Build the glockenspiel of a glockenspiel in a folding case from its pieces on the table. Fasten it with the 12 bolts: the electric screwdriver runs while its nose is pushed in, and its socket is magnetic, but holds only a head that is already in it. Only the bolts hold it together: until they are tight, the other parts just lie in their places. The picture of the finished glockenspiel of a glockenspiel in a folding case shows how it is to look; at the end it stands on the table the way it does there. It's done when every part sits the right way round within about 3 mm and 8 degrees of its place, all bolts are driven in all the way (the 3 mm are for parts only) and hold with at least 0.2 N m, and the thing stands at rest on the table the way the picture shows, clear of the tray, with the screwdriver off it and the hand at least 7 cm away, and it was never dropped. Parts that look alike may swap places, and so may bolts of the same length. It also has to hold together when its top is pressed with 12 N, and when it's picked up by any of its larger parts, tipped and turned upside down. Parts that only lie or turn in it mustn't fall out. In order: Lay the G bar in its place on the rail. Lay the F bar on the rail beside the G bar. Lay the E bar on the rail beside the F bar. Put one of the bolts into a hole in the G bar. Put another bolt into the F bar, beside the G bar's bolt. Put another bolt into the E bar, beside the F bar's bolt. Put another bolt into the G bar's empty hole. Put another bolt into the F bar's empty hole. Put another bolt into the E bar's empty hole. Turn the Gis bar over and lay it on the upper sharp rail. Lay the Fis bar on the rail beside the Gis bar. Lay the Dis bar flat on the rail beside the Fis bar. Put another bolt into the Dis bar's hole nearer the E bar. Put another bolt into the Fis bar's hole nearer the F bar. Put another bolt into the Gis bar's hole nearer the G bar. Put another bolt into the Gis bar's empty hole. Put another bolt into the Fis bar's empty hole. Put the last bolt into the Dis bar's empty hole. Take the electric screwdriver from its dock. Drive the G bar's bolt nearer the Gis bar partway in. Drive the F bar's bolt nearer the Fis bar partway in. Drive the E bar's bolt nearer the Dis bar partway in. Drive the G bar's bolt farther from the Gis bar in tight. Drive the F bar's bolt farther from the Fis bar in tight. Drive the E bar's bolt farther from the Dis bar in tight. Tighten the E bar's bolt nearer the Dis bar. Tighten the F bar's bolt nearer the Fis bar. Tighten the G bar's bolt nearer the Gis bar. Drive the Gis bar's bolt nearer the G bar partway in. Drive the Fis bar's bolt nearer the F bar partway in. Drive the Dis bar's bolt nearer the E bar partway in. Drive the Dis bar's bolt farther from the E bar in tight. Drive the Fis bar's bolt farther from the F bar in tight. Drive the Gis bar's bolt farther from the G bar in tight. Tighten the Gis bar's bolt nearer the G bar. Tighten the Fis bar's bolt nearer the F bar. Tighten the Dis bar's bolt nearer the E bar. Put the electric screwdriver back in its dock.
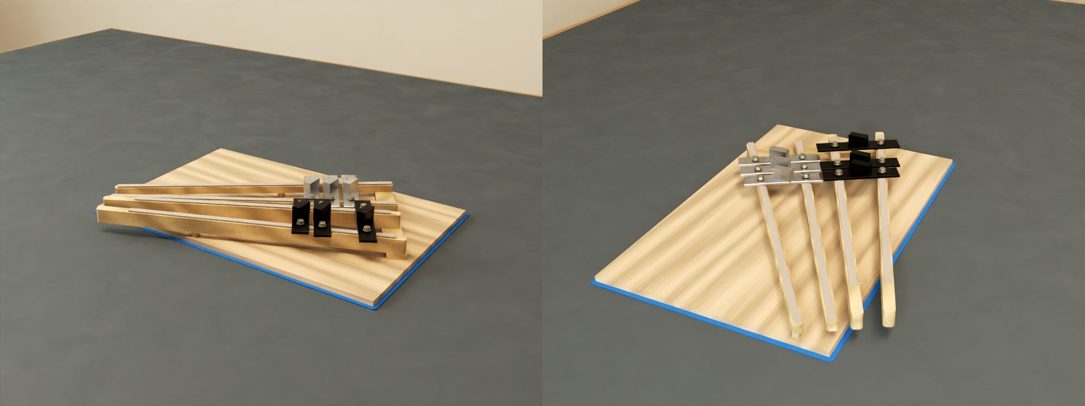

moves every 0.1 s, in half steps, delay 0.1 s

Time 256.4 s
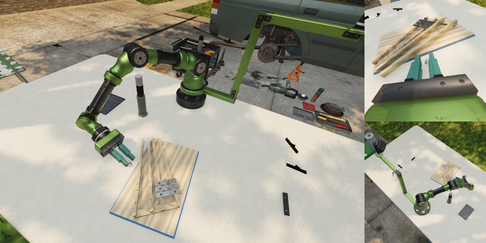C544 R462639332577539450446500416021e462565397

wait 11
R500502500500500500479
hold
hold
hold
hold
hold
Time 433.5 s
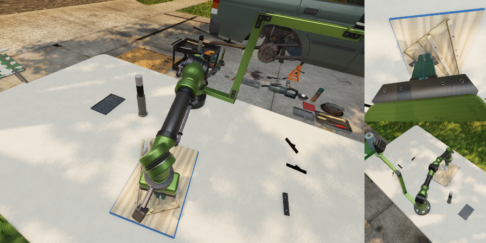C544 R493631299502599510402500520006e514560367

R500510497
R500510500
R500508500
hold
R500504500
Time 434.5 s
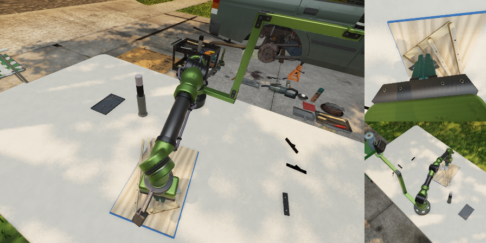C544 R493634299502599510402500520006e513563366

hold
R500504500
hold
hold
hold
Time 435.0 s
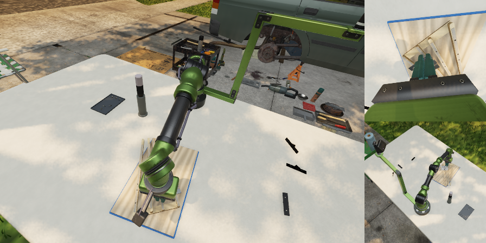C544 R493634299502599510402500520006e513563366

hold
R500502500
R500500500
R500498500
R498496499
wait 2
R500502500
R500504500
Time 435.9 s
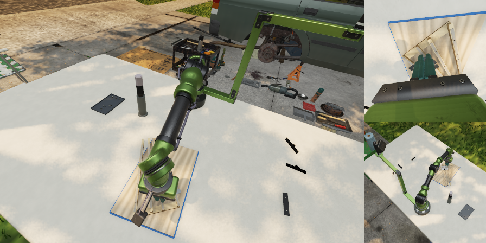C544 R493634298502599510402500520006e513563366

R500506500
hold
R502504501
hold
hold
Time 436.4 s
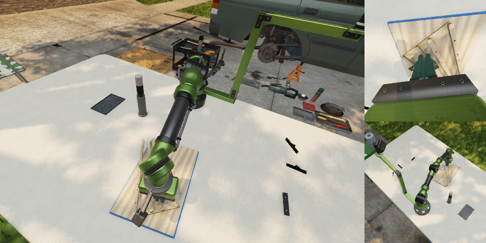C544 R493634299502599510402500520006e513563366

hold
Re512504497
hold
hold
hold
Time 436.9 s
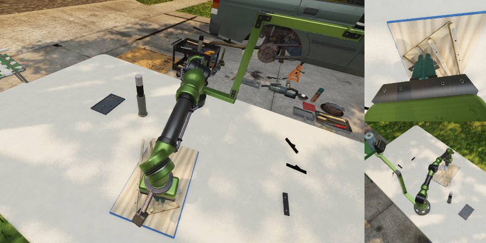C544 R493635299502599510402500520006e515563366

hold
R497500500
R494500501
R496500502
R499502502
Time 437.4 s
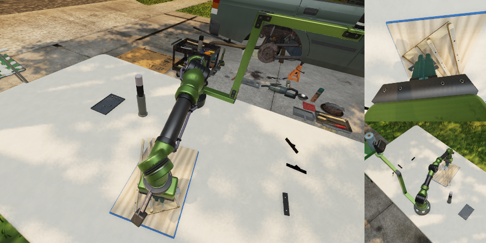C544 R492635299502599510402500520006e515564366

R500504500
R500504500
R500504500
R500504500
hold
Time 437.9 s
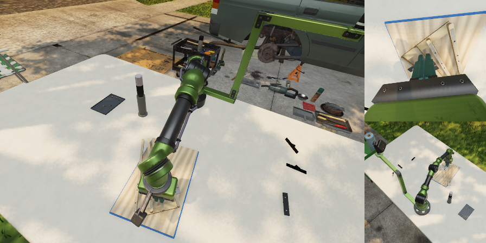C544 R492636299502599510402500520006e515564366

hold
hold
hold
hold
hold
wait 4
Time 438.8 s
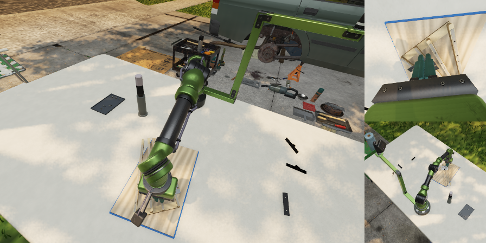C544 R492636299502599510402500520006e515564366

R499504502
hold
hold
R498502499
hold
R501502498
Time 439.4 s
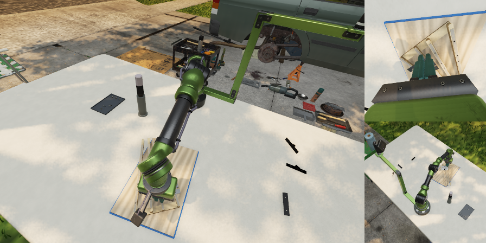C544 R492636299502599510402500520006e515564366

hold
hold
R502502501
hold
R500502500
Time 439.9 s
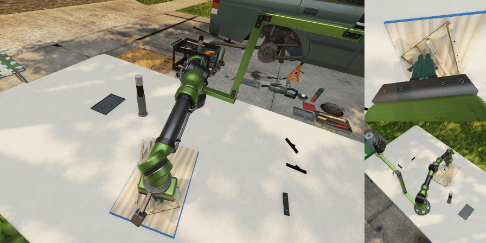C544 R492636299502599510402500520006e515564366

hold
hold
hold
hold
hold
Re510504497
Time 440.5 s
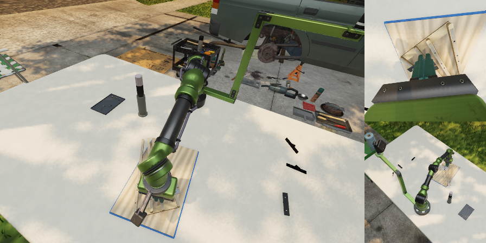C544 R492636299502599510402500520006e515564366

hold
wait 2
R500502500500500500515
R500502500500500500504
hold
hold
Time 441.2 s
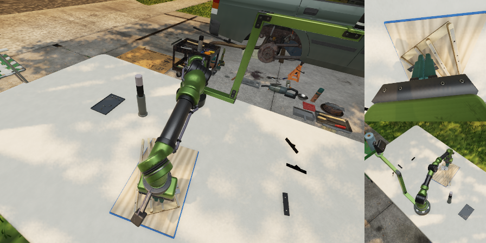C544 R492636299502599510402500520006e516564366

hold
hold
hold
hold
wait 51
R500496500
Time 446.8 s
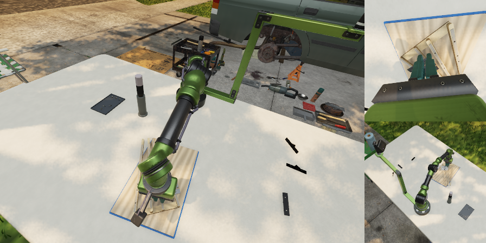C544 R492636299502599510402500520010e516564366

R500492500
R500486500
R502480501
R506472499500496500500
R513468500498488499520
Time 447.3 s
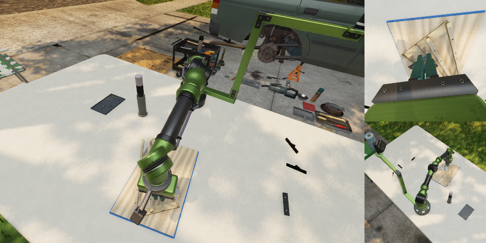C544 R493632299502599510402500520010e516563366

R530464501498476496500
R546464503496464492500
R562468503495450491500
R572472503492440491500
R576480504492436491500
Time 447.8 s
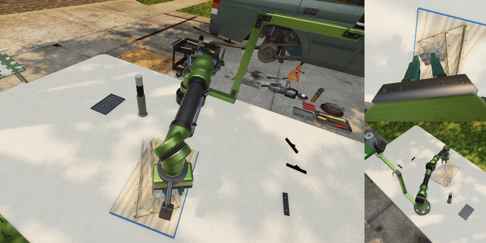C544 R504623299505600508401506487030e520555369

R576488504492436491500
R574494502490436490500
R574498502490434490500
R574500502489434491500
R576500504488436493500
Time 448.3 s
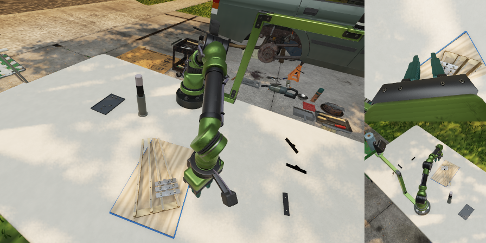C544 R525621300510599503428510431030e526546374

R576498504488436493500
R576500504488436493500
R577500502485436493500
R577500502484436495500
R577500502484436495500
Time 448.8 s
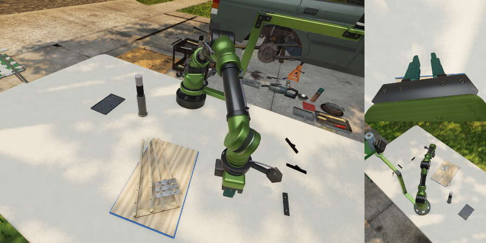C544 R546621301516599498482501402030e531543377

R577500502484436495500
R577500502482436496500
R579502503482436496500
R582502503482436496500
R583502504481438498500
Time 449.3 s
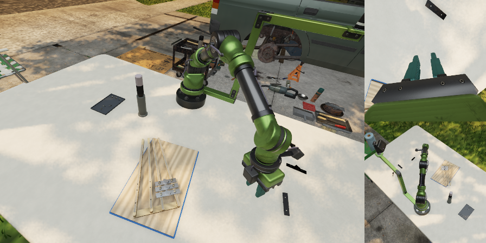C544 R567621302522597494542485410030e535542377

R584508503480438500500
R586516504478438498500
R580524502480442500500
R572530503483448499500
R554530502486462499500
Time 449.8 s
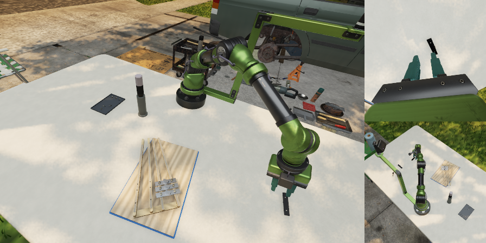C544 R590625303527596490583472451030e541547376

R537524501490474500500
R520516500494486501500
R506510499
R500506500
hold
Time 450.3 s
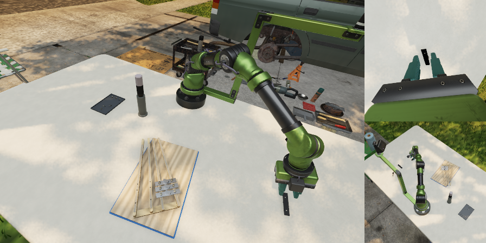C544 R597630303528595489590470468030e544551374

hold
hold
R500500500
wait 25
R502504501
R504508501
R509514502
R510518500
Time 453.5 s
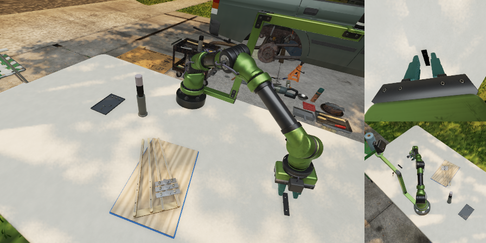C544 R597631303528595489590470468030e545552374

R510522500
R507522501
R504520501
R503516500
R501512498
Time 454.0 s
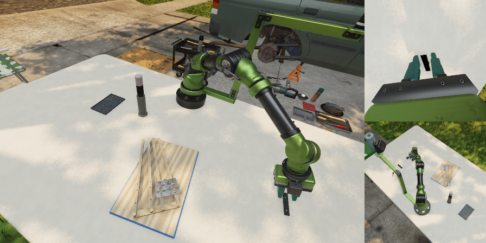C544 R599637304528595489590470468030e546555373

hold
R500502500500500500497
hold
hold
R500500500500500500497
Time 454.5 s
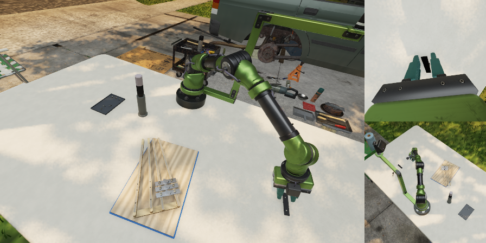C544 R600638303528595489590470468027e546556372

hold
R500500500500500500497
hold
R500500500500500500497
hold
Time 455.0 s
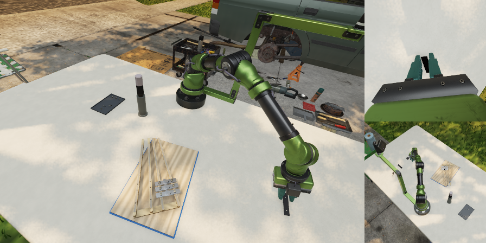C544 R600638303528595489590470468021e546556372

R500500500500500500497
hold
R500500500500500500497
hold
hold
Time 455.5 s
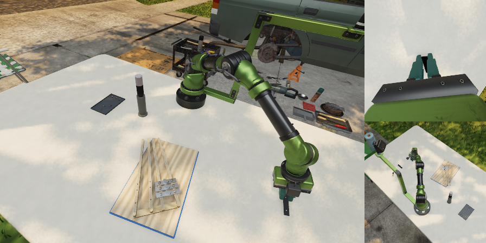C544 R600638303528595489590470468015e546556372

hold
hold
hold
hold
hold
Re509496505
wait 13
R500498500
R500496500
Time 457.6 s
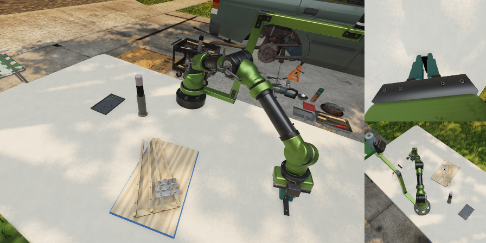C544 R600638303528595489590470468015e548555373

R500494500
R498490499
R498486499
R496482499
R487478500500502500500
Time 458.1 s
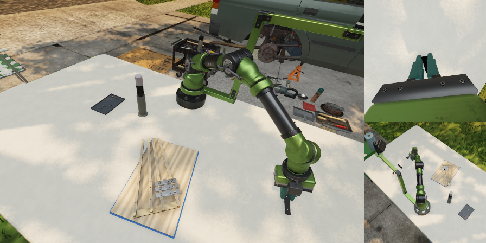C544 R599636303528595489590470468015e547555373

R470474502500504500500
R452474503500508500500
R434474504500510500500
R419478503500512500500
R409482502500514500500
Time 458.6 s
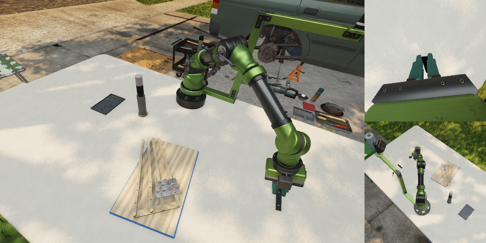C544 R587629304528595487587469462015e541546376

R406488503502516501500
R405496504502516501500
R402502505500514500500
R404506503500514500500
R406510503500516500500
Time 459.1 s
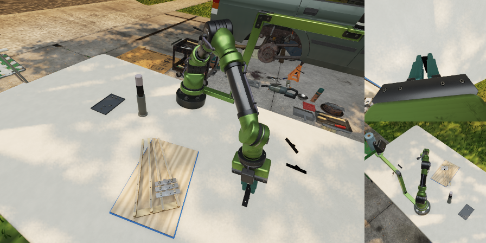C544 R561627305526595483581469450015e529537381

R411518504500514500500
R418524504500512500500
R432530503502510501500
R448532502502508501500
R467528500500506500500
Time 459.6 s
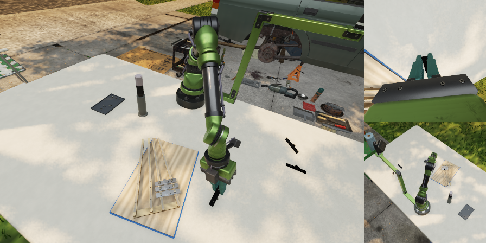C544 R539633306524595481575470441015e519536382

R484520500
R494514501
R497508500
R500502500
hold
